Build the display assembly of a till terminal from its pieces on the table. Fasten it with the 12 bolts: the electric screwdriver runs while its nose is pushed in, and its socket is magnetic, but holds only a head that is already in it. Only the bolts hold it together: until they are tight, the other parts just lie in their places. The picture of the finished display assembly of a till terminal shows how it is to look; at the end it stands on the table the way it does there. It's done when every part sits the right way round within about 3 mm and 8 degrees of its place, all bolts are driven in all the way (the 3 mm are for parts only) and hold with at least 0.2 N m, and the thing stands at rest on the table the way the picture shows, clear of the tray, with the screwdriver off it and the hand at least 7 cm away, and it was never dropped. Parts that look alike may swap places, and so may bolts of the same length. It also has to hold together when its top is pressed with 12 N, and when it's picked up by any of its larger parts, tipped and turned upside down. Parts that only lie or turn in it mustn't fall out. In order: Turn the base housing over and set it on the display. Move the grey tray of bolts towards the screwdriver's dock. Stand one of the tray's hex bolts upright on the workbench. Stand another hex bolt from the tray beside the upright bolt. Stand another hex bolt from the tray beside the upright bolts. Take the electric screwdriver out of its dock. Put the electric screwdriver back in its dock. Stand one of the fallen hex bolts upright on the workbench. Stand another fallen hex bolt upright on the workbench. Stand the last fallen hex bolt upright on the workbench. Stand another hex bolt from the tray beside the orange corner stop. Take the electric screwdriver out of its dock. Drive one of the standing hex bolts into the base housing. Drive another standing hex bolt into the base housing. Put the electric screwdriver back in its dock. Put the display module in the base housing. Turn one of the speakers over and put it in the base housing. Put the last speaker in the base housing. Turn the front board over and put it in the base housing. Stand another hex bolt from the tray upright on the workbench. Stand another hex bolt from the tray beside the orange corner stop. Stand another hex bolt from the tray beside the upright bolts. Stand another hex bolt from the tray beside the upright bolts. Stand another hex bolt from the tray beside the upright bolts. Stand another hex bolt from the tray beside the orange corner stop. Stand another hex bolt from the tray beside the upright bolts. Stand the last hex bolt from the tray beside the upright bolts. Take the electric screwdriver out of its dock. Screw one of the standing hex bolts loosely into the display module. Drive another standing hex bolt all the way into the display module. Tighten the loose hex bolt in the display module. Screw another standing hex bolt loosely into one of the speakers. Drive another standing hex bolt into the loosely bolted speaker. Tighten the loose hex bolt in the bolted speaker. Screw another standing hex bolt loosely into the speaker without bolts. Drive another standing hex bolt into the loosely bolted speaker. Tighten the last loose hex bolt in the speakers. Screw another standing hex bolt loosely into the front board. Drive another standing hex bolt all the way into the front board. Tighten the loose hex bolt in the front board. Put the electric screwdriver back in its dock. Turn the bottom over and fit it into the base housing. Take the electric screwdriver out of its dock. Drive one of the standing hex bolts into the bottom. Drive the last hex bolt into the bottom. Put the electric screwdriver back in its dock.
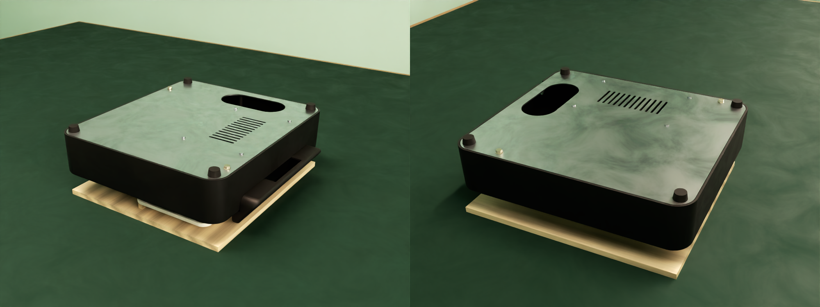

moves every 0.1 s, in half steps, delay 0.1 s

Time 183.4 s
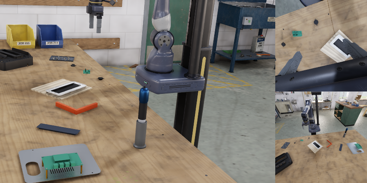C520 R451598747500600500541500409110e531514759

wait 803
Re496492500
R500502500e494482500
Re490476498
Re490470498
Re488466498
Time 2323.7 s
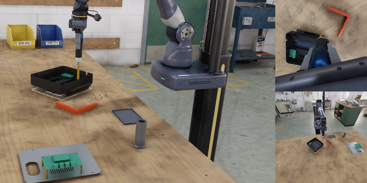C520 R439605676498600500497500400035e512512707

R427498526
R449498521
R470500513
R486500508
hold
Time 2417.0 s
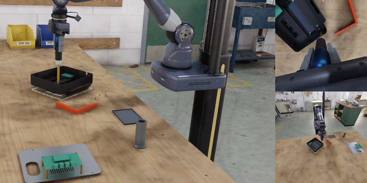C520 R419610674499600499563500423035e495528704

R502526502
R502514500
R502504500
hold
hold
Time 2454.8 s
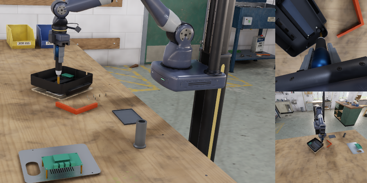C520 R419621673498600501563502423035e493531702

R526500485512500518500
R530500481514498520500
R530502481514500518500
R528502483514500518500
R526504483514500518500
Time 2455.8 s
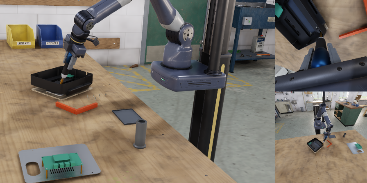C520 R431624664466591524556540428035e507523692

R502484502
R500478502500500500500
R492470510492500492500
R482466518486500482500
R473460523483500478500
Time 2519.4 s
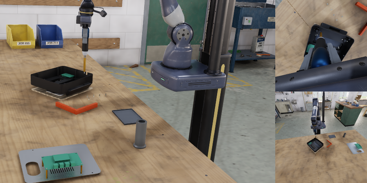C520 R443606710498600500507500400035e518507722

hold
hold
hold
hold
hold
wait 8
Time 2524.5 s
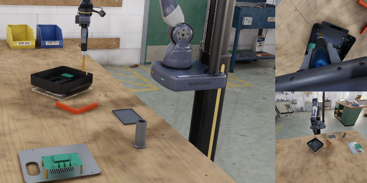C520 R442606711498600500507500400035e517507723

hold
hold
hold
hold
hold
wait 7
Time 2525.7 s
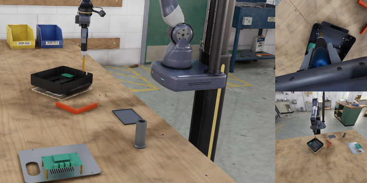C520 R442606711498600500507500400035e517508723

hold
hold
hold
hold
hold
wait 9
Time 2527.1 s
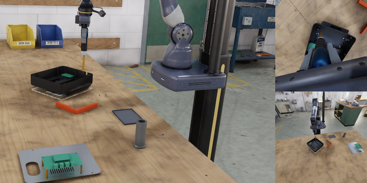C520 R442606711498600500507500400035e517508723

hold
hold
hold
hold
hold
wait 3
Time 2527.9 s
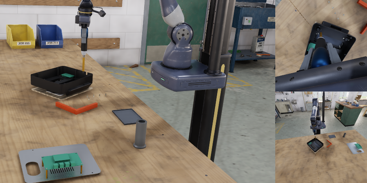C520 R442606711498600500507500400035e517508723

hold
hold
hold
hold
hold
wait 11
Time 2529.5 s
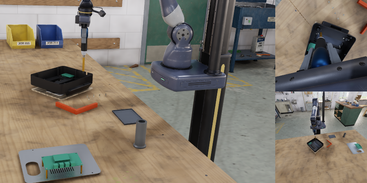C520 R442606711498600500507500400035e517508723

hold
hold
hold
hold
hold
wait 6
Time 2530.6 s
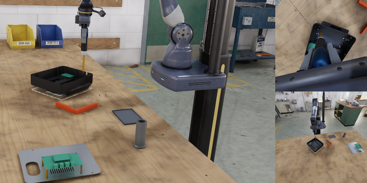C520 R442606711498600500507500400035e517508723

hold
hold
hold
hold
hold
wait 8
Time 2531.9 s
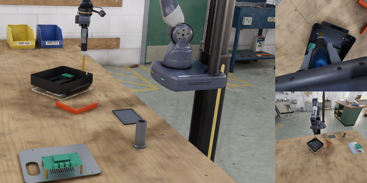C520 R442606711498600500507500400035e517508723

hold
hold
hold
hold
hold
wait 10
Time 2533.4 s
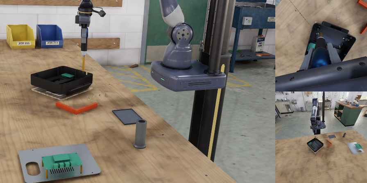C520 R442606711498600500507500400035e517507723

hold
hold
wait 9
R500500502
R500506502
R500516502
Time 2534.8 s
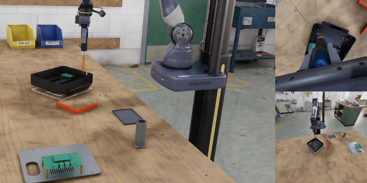C520 R442606711498600500507500400035e517508722

R502530502
R502538502
R500536502
R500528500
R502516498
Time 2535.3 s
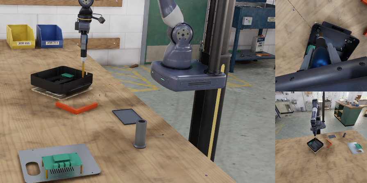C520 R442615711498600500507500400035e513510722

R502506498
R502500500
hold
hold
hold
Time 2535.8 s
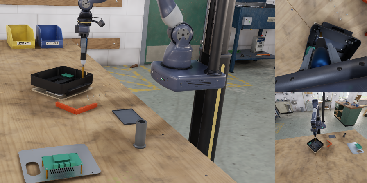C520 R442618711498600500507500400035e512511722

hold
hold
hold
hold
hold
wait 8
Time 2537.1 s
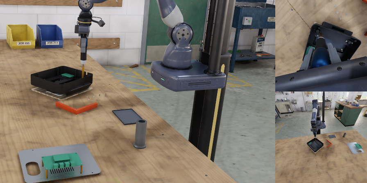C520 R442618711498600500507500400035e512511722

hold
hold
hold
hold
hold
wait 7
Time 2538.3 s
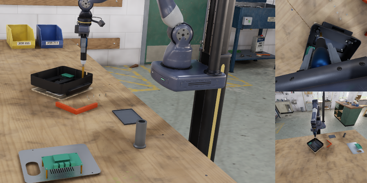C520 R442618711498600500507500400035e512511722

hold
hold
hold
hold
hold
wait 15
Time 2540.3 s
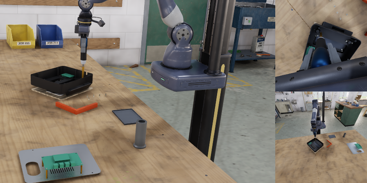C520 R442618711498600500507500400035e512511722

hold
hold
hold
hold
hold
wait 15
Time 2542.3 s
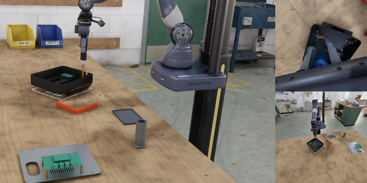C520 R442618711498600500507500400035e512511722

hold
hold
hold
hold
hold
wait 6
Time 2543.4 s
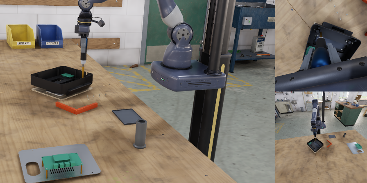C520 R442618711498600500507500400035e512511722

hold
hold
hold
hold
hold
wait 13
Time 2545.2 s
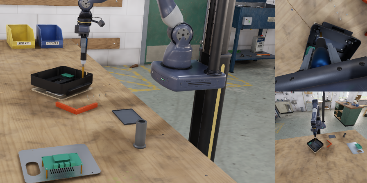C520 R442618711498600500507500400035e512511722

hold
hold
hold
hold
hold
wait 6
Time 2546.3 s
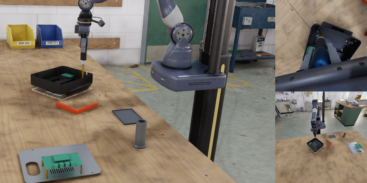C520 R442618711498600500507500400035e512511722

hold
hold
hold
hold
hold
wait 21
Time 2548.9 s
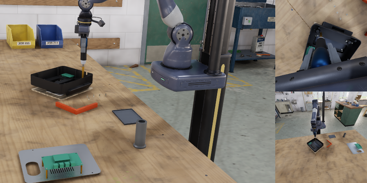C520 R442618711498600500507500400035e512511722

hold
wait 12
R502498500
hold
R502498500
R502500500
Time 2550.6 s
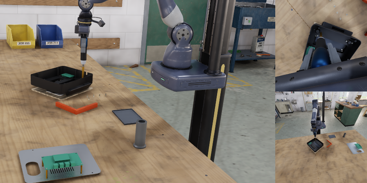C520 R442618711498600500507500400035e512511722

R502502500
R502502502
R502504502
R502506500
R502504500
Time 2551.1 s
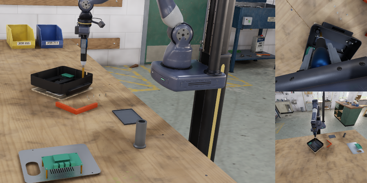C520 R442619711498600500507500400035e511511722

hold
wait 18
R500498500
R500500500
R500502502
hold
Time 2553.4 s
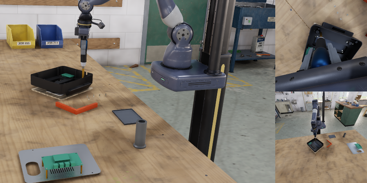C520 R442620711499600500507500400035e510511721

hold
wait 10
R502504500
R500506502
R500508502
hold
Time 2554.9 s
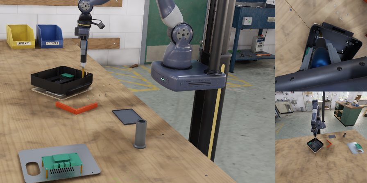C520 R442621711499600500507500400035e510512721

hold
R502504502
hold
R502506502
hold
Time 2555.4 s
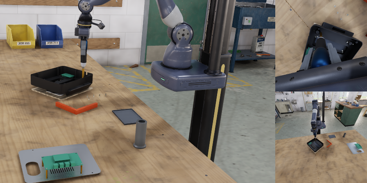C520 R442621711499600499507500400035e510512721

R502506500
hold
hold
hold
hold
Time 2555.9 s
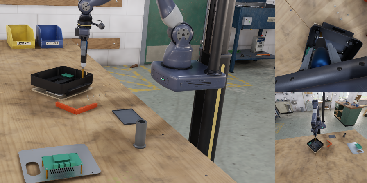C520 R442621711498600500507500400035e510512721

hold
hold
hold
hold
hold
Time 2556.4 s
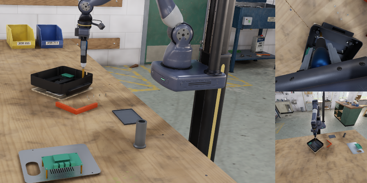C520 R442621711498600500507500400035e510512721

hold
hold
hold
hold
hold
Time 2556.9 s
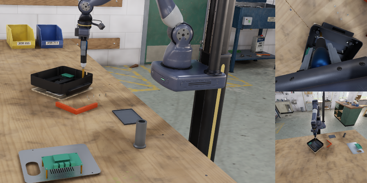C520 R442621711498600500507500400035e510512721

hold
hold
hold
R500502498502500500500
R496500494504498496500
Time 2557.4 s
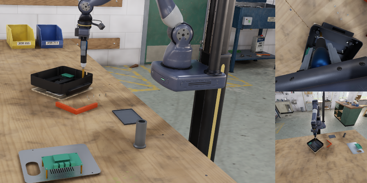C520 R442621711498600500507500400035e510512721

R490500490510498492500
R486502484514500490500
R484502480518500488500
R481504476520500486500
R481508476520500484500
